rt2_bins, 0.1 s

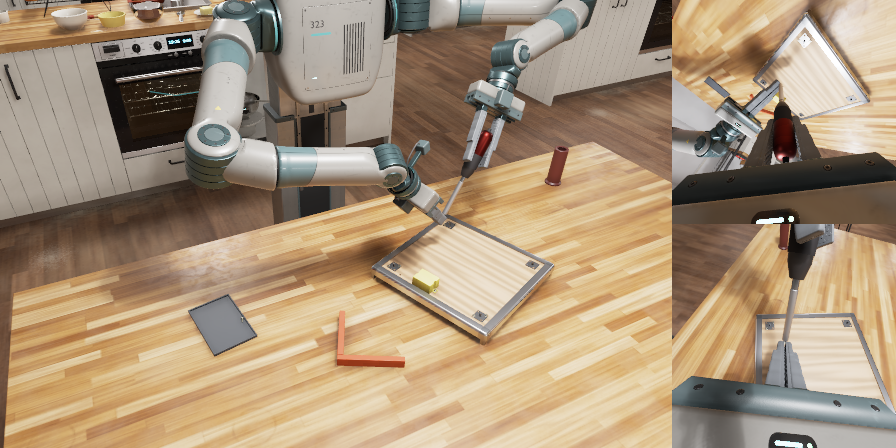R 511 85 115, -11 65 -75, 99 17 0, 1. L 507 172 249, 42 -56 -71, 35 83 -44, 32. Camera 1320 -554 820, -74 34 -58, 42 91 0

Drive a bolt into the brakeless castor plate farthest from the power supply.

0 128 128 128 128 128 128 252 128 127 129 131 118 110 209
